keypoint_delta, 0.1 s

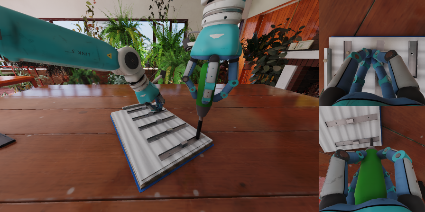R 104 80 227, 0 100 1, 93 0 -36, 26, tips 0 -20 122, 20 0 122, 0 19 122, -21 0 122. L -4 192 389, 43 83 35, 89 -33 -31, 0, tips 0 6 123, 5 0 124, 0 -4 124, -2 0 123. Base. Head -24 25. Camera 221, 0 42 91, 100 0 0

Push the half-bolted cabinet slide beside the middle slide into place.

R500501500514500496487500506t501531478i460496468m503461469r539496468 L504508496501502495501502495t500470473i458500453m500540452r539500453 B500500500 E499500
